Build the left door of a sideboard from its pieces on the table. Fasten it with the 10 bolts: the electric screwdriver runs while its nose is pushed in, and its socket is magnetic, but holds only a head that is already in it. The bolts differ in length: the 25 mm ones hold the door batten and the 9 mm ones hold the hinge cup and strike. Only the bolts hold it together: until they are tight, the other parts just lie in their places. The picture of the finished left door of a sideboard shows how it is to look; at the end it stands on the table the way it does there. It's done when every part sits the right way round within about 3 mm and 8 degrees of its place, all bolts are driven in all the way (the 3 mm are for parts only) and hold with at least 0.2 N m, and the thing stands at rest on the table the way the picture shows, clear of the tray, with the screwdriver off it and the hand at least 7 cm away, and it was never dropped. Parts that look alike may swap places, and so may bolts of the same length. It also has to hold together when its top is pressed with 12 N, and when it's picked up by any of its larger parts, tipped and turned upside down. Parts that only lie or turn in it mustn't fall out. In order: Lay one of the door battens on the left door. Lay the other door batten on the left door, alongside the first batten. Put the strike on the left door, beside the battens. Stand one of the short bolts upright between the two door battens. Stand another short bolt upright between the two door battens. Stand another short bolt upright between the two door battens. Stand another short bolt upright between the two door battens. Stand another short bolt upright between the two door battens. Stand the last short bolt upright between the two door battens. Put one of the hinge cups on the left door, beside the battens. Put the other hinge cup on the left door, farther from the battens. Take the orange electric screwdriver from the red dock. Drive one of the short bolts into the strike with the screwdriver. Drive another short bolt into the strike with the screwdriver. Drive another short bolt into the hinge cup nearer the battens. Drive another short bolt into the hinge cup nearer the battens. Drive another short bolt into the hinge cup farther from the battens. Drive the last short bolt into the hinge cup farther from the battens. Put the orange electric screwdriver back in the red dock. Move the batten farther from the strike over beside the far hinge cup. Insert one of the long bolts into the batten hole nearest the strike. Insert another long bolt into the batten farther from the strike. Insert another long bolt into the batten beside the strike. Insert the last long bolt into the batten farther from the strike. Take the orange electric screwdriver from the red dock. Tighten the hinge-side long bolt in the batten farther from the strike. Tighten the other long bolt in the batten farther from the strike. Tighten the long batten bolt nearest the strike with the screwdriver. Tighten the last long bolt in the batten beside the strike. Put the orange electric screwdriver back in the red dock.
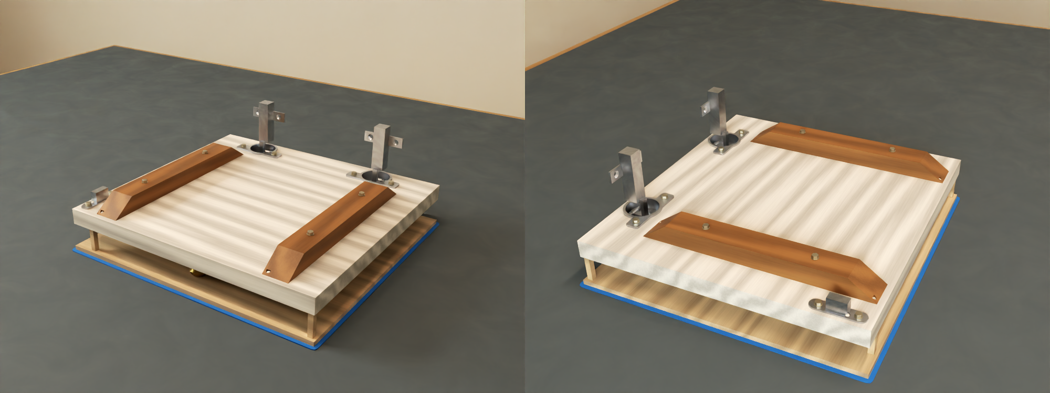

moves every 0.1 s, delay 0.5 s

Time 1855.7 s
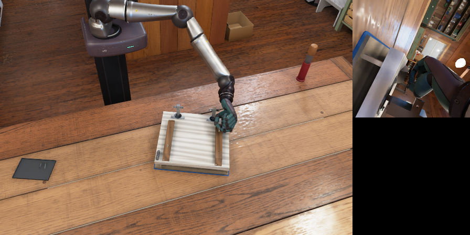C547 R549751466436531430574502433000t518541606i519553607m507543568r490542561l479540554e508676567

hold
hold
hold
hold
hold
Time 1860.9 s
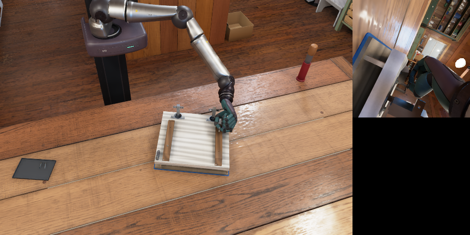C547 R549752466436531430574502433000t518540606i519553607m507543568r490542561l479540554e508677567

R499499501
hold
hold
hold
hold
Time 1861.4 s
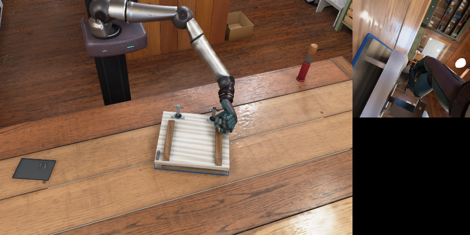C547 R549752466436531430574502433000t518540606i519553607m507543568r490542561l479540554e508677567

hold
hold
hold
hold
hold
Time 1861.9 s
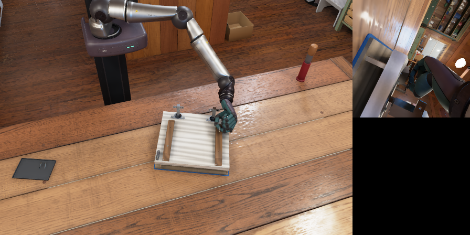C547 R549752466436531430574502433000t518540606i519553607m507543568r490542561l479540554e508677567

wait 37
Rt500501499i500499499
Rt500501500i500499500
Rt500499500i500501500
Rt500496500i500503500
hold
Ri500503500m500500502r500499502l500499502
Rt500496500i499506500m500500504r500499503l500499503
Rt500496500m499500504r500499504l500499504
Rm499500504
